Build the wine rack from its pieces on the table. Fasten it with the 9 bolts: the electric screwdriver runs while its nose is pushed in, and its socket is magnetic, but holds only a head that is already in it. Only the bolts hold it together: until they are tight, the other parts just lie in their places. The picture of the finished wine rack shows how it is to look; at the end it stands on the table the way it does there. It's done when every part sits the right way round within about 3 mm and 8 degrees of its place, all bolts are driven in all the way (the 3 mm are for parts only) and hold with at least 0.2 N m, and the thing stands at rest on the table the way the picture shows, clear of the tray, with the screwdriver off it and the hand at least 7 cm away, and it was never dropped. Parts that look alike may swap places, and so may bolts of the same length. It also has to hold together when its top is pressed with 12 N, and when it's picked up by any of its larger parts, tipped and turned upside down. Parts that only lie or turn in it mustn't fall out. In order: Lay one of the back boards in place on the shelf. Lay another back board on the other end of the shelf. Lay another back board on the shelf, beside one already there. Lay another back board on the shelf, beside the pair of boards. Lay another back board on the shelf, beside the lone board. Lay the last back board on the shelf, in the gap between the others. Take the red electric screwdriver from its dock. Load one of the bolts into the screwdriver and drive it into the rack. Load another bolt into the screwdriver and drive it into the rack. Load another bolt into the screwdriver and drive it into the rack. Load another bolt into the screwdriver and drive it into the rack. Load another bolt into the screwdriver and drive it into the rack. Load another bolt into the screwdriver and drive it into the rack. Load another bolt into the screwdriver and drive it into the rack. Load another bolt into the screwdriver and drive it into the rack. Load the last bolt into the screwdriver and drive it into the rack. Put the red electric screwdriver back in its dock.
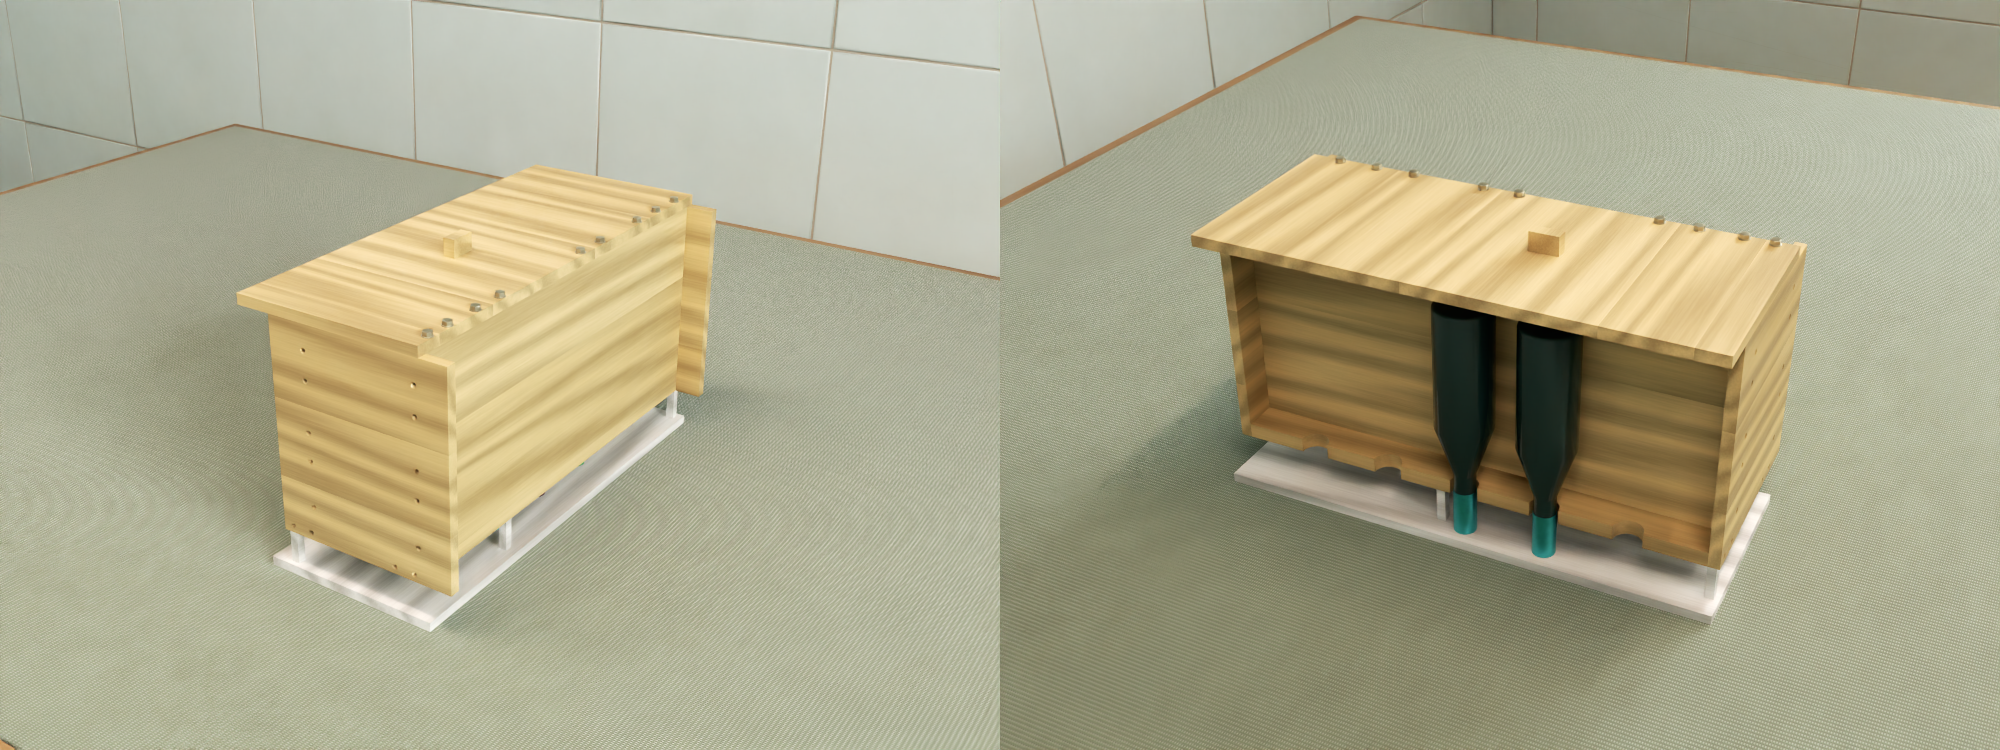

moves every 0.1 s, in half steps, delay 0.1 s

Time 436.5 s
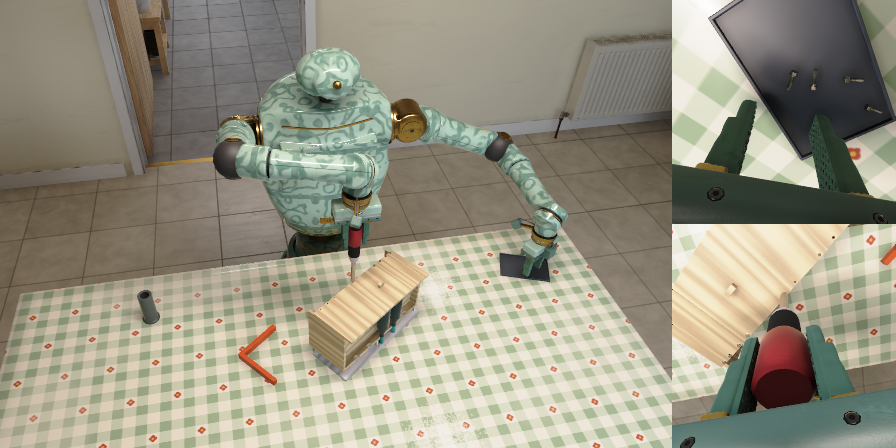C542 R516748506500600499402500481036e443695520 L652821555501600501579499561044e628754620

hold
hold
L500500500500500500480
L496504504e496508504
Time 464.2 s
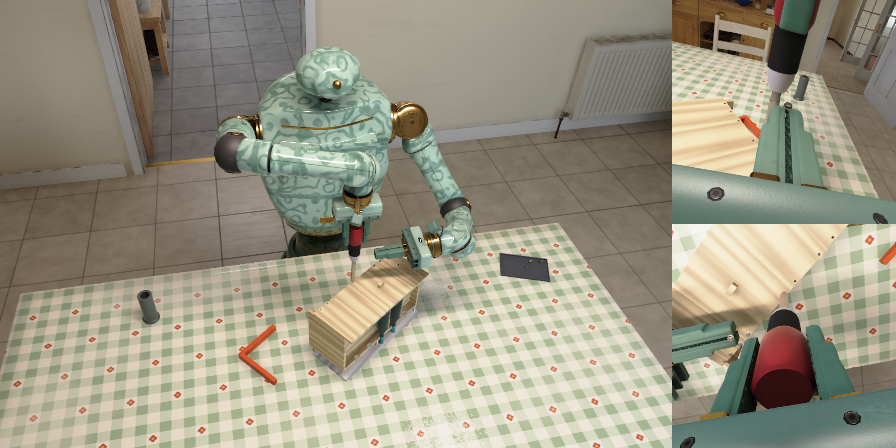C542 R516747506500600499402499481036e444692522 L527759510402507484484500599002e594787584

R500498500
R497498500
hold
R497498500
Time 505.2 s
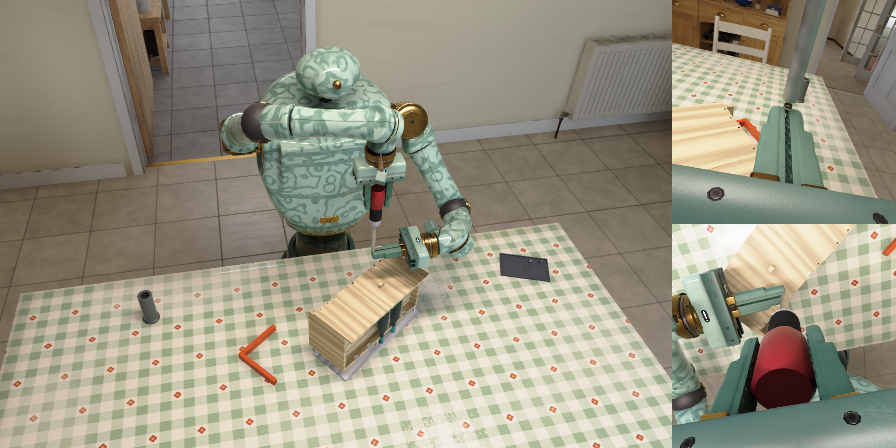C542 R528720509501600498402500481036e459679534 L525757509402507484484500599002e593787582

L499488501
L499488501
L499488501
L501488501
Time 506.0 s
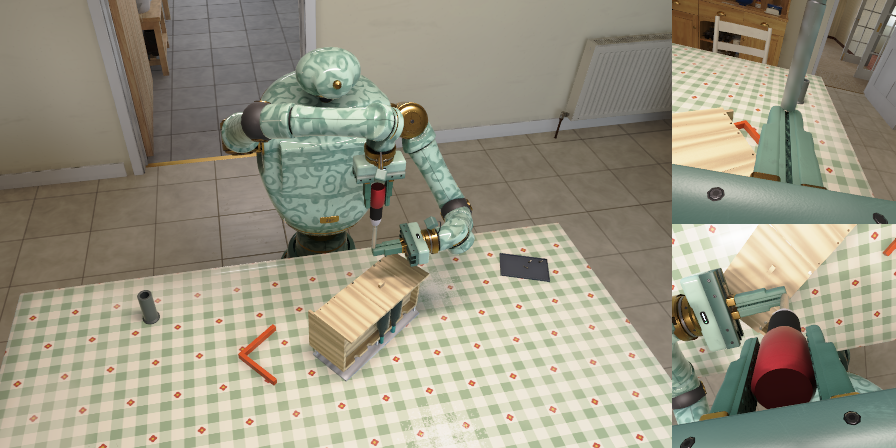C542 R528719509501600498402500481036e459679534 L524754509402508484484499599002e594785581

hold
hold
hold
hold
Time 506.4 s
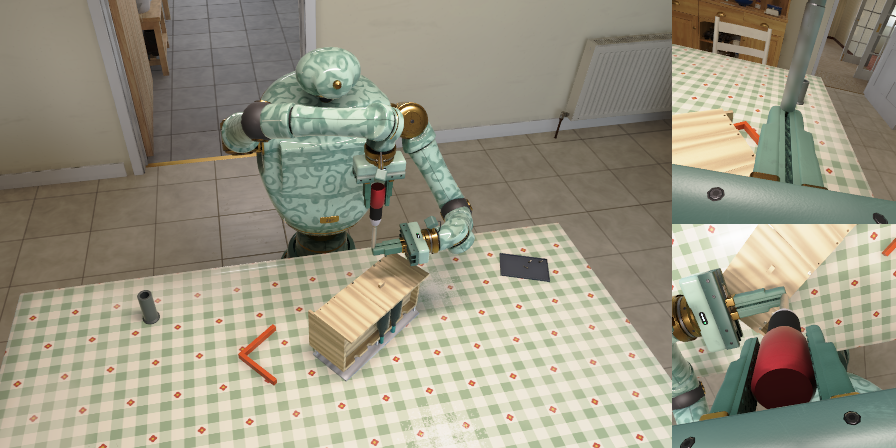C542 R528719509501600498402501481036e459679534 L525754509402508484484500599002e594786581

hold
L499500501
L499508501500500500514
L499508501501500501511
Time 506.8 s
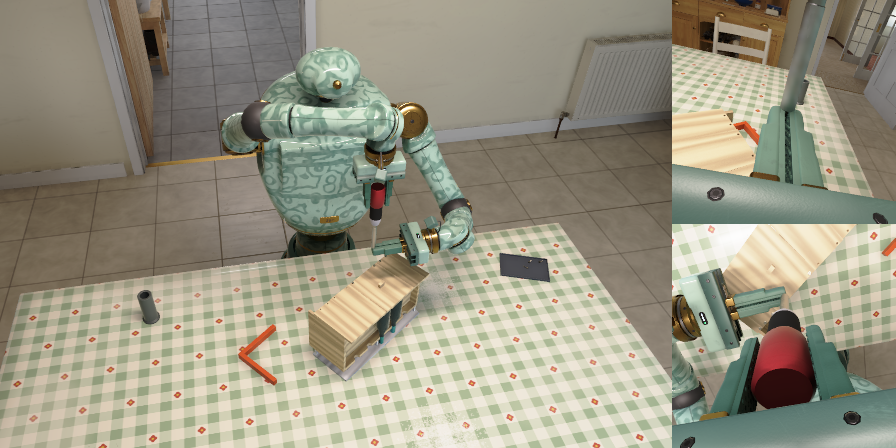C542 R528719509501600498402500481036e459679534 L524755509402508484484500599015e594786581

hold
hold
hold
L511504504
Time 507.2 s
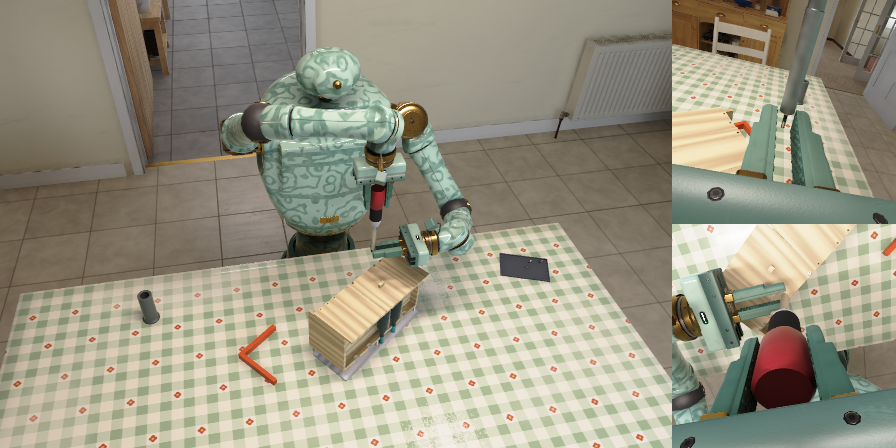C542 R528720509501600498402500481036e459679534 L524756509402507484484499599013e594786581

L527506506e508502512
R490506498 L532506506
R478518493 L529506506500500500505
R458534486 L537512515510498494500
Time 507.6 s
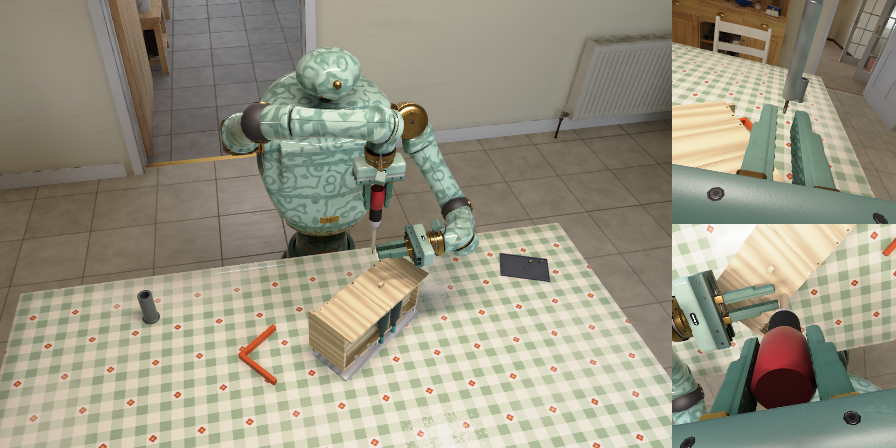C542 R526722508501600498402500481036e456680532 L531757510402507484484499599018e596786584

R446548484 L554520527526498487500
R444554482 L571528538541496483500
R450554483 L582536545547492480500
R461548486 L588536548550488478500e560458553
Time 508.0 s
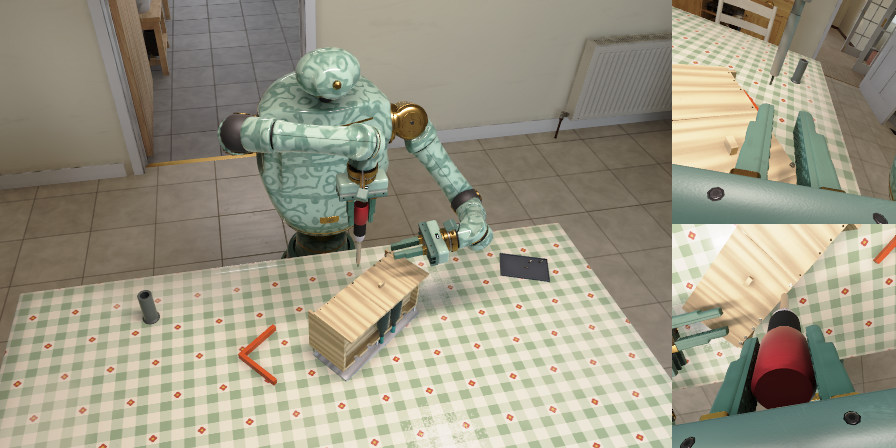C542 R516732505501600498402501481036e443685526 L542762515403520484480479596018e608780593

R474540491 L591532548550488478504
R486530496 L591530548548486476500
R496522501 L592530550548482476505
R498510504 L590530551547478477500
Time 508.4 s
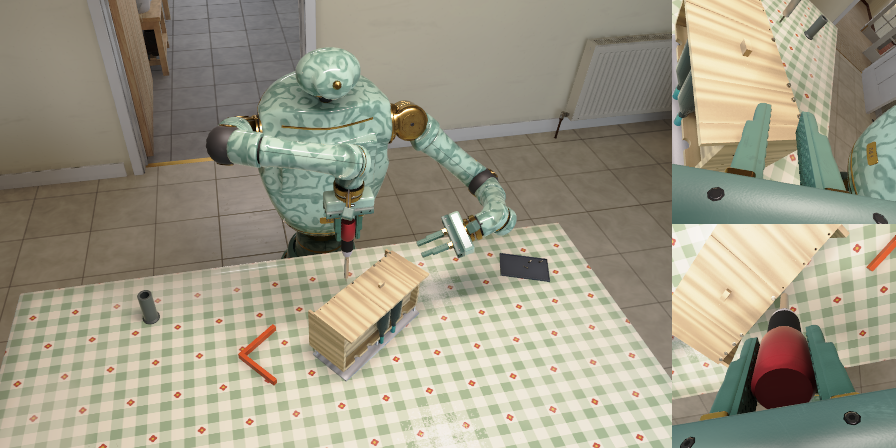C542 R511741503501600498402501481036e439689523 L562769524411542485464452580025e620768604

L590532551545478476503
R499498501 L591534548544476474500e532436549
L592534547543472476500
L592534550541470474500
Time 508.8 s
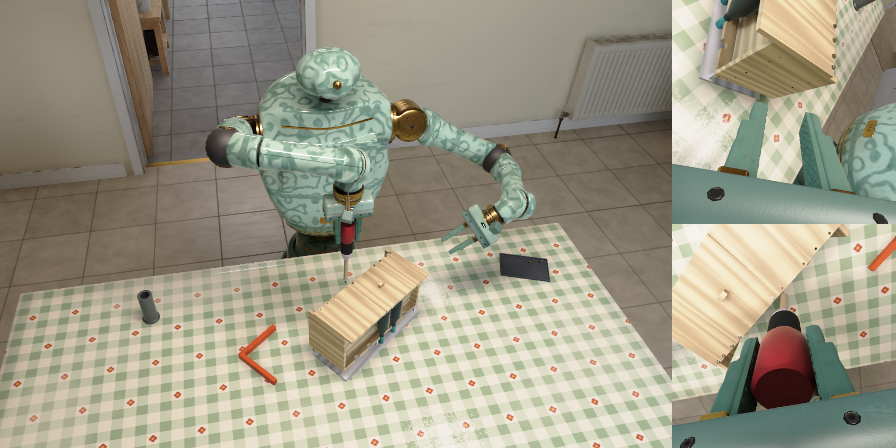C542 R511742503501600498402500481036e439689523 L581777533422562487442438553028e627755616

L592532552540468473505e518432545
L593532554538466474500
L596532551536464474500
L599534551533464474500
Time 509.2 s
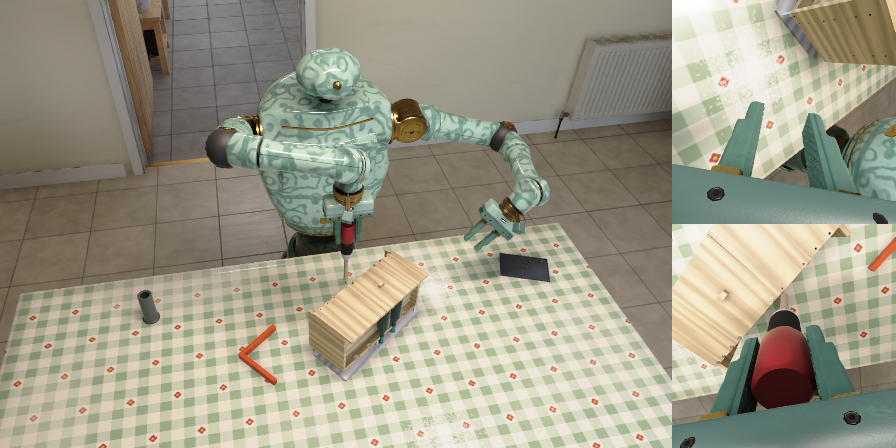C542 R511742503501600498402501481036e439689523 L604785544441580489420442514033e630743625

L599536551531462472504
L596538551529460472500
L593538551527458471503
L592538550525458470500
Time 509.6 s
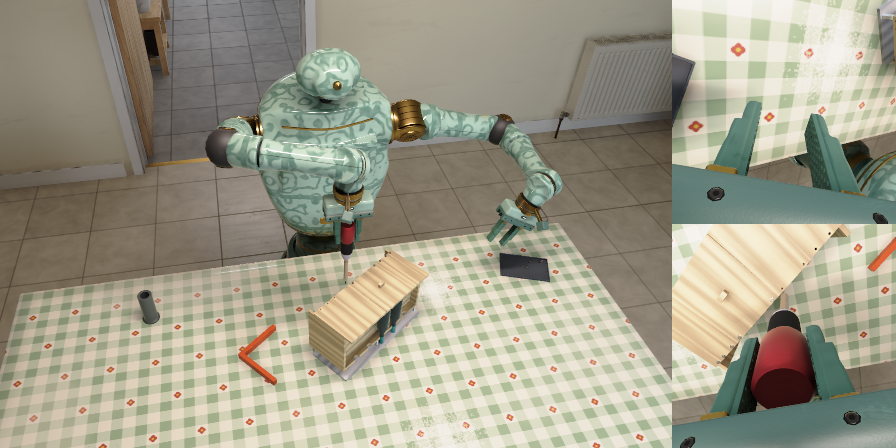C542 R511742503501600498402500481036e439689523 L623793553458590492411457483040e629745631

L593540548522456470500
L585552542519454470500
L574568536518454468504
L551580524513458470500
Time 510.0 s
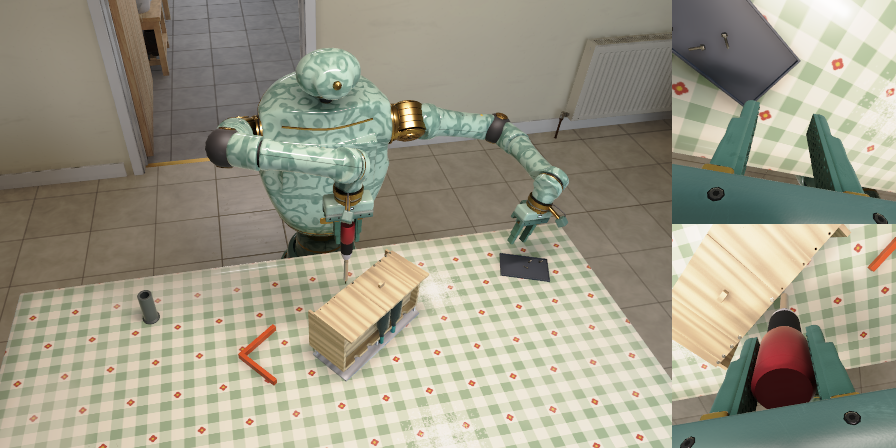C542 R511742503501600498402500481036e439689523 L642803561480598496416480449044e627747634

L523584514510462472500e486538505
L504568504506472479500
L499546501502484487500
L499524501
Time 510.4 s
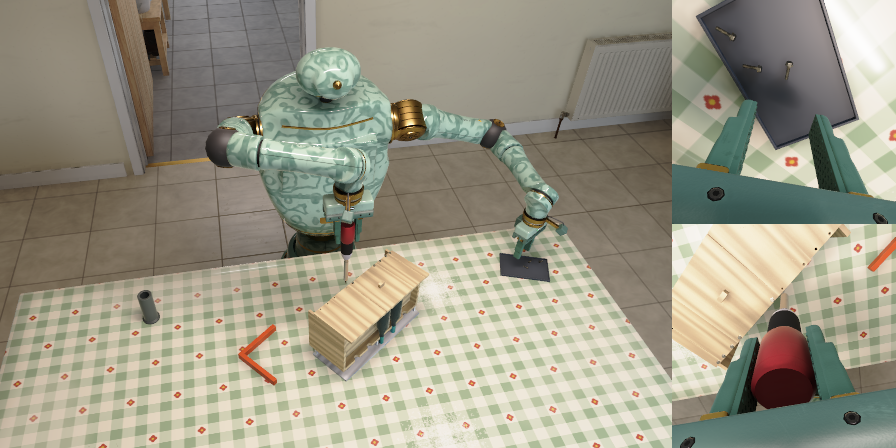C542 R511742503501600498402500481036e439689523 L647819564497600500429498430044e625753634

L500508500
L500502500499500499500
hold
hold
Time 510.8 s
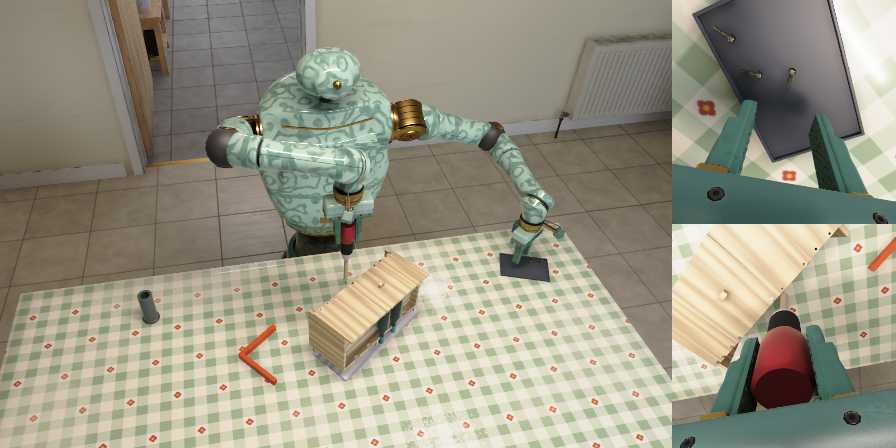C542 R511742503501600498402500481036e439689523 L647821564499600499430499429044e625754635

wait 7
R500498500
R501502499
R500504497
R500504494
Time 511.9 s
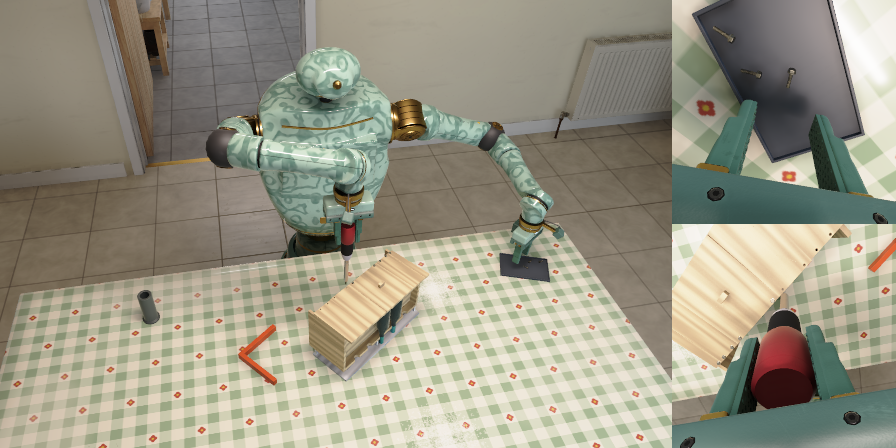C542 R511743502501600498402500481036e439690523 L647821564499600499430499429044e625754635

R500504494
R500504497
hold
hold
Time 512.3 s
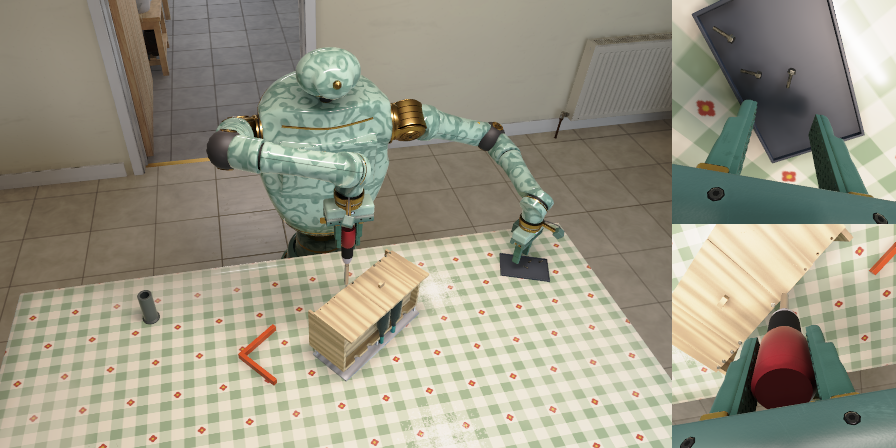C542 R511744501501600498402500481036e439690522 L647821564499600499430499429044e625754635

R499500501
hold
R499502501
R500502500
R500506500
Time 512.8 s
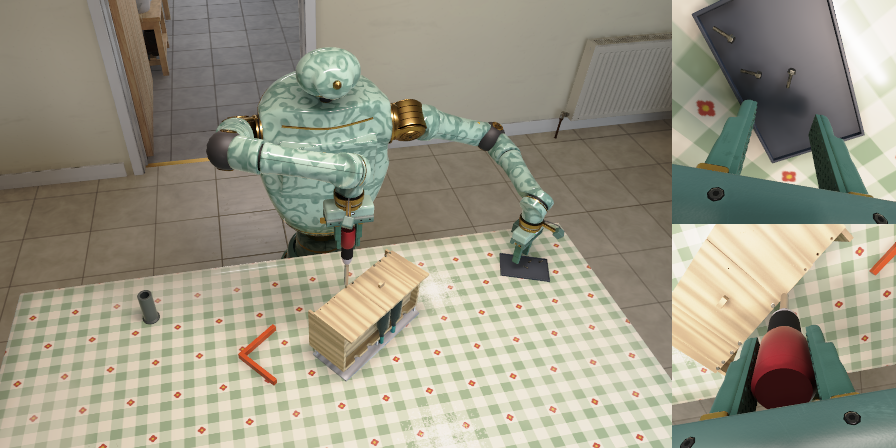C542 R511745501501600498402500481036e439691522 L647821564499600499430499429044e625754635

R500508500
R500496500
hold
hold
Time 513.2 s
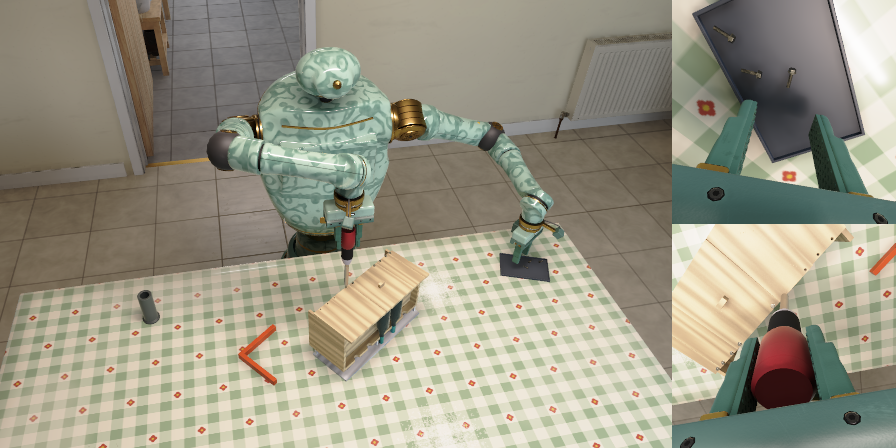C542 R511744501501600498402500481036e439691522 L647821564499600499430499429044e625754635

hold
hold
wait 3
R503498503
hold
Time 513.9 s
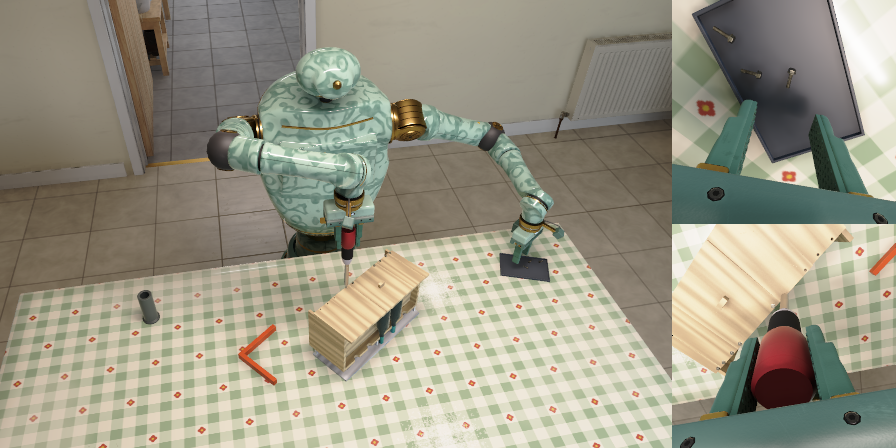C542 R512745501501600498402500481036e440691522 L647821564499600499430499429044e625754635

hold
R501498501
hold
R499498501
hold
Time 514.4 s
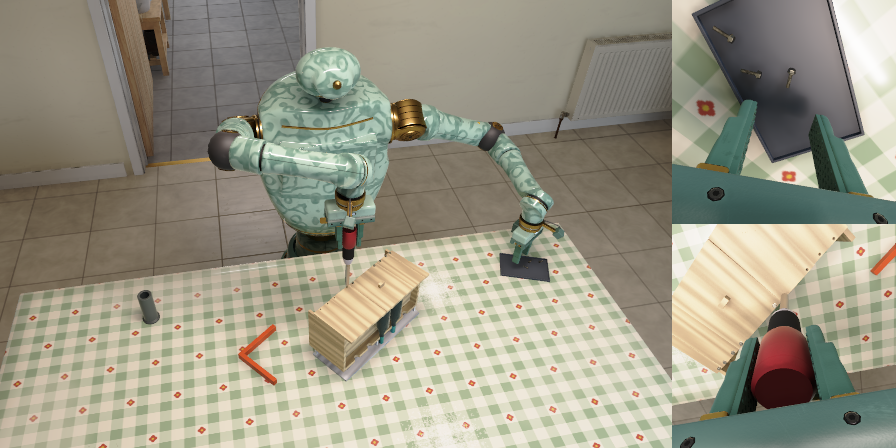C542 R512745501501600498402500481036e440691522 L647821564499600499430499429044e625754635

R496500501
R496502501
R499502501
R500502500
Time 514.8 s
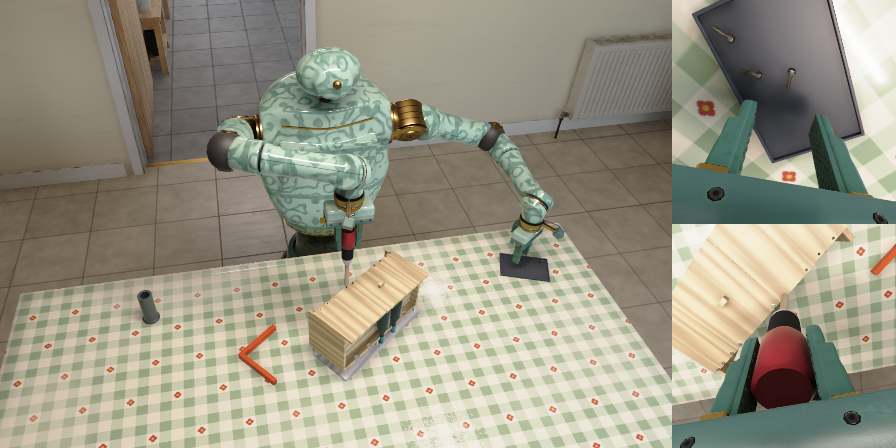C542 R512746501501600498402501481036e439691522 L647821564499600499430499429044e625754635

R500504500
hold
R499500501
hold
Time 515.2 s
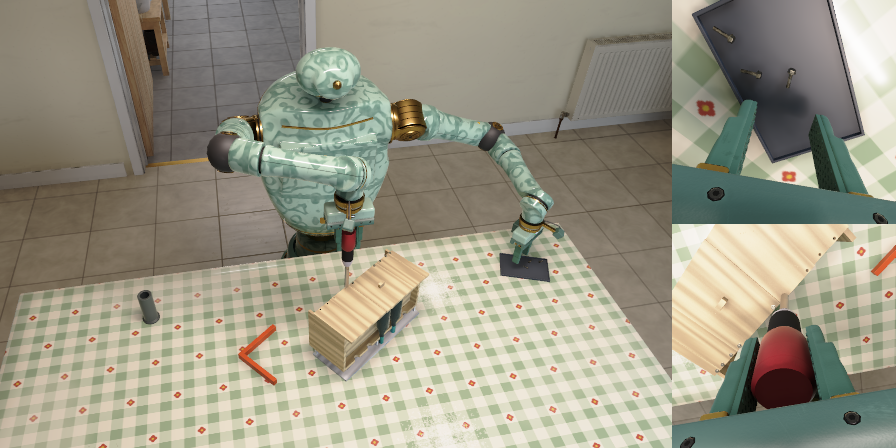C542 R512747501501600498402500481036e439692522 L647821564499600499430499429044e625754635

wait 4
R501498501
R503500500
R503500500
R503498500
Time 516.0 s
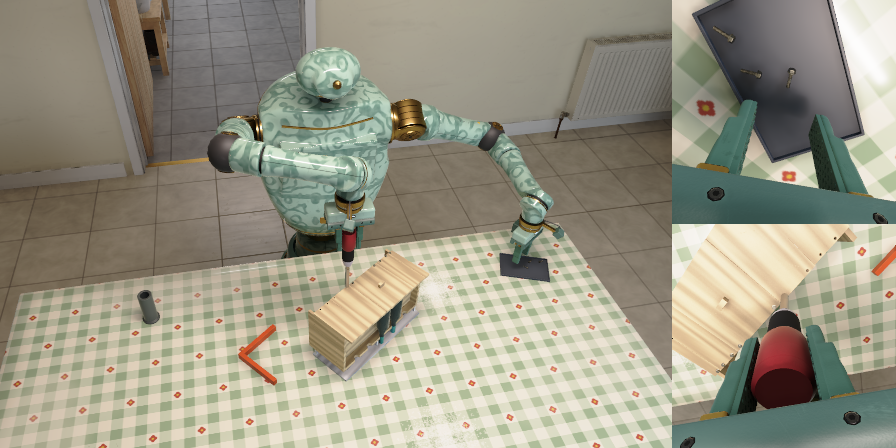C542 R512747501501600498402500481036e440692522 L647821564499600499430499429044e625754635

hold
R501500501
hold
R497500503
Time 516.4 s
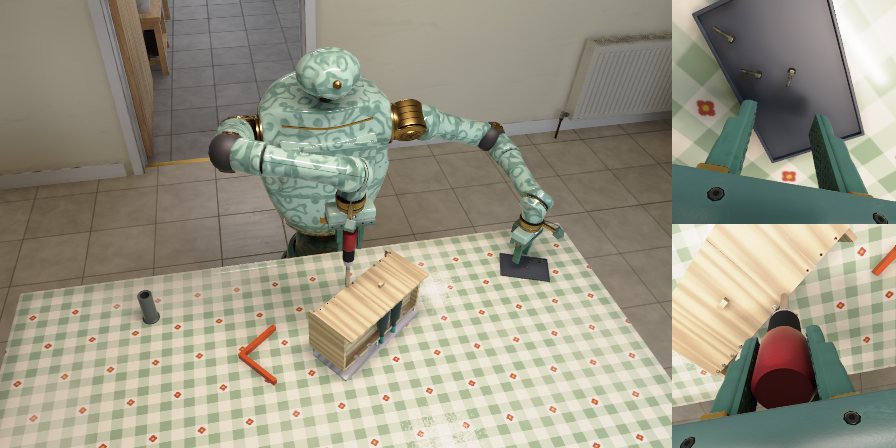C542 R512747501500600498402500481036e440692522 L647821564499600499430499429044e625754635

R496500501
hold
hold
hold
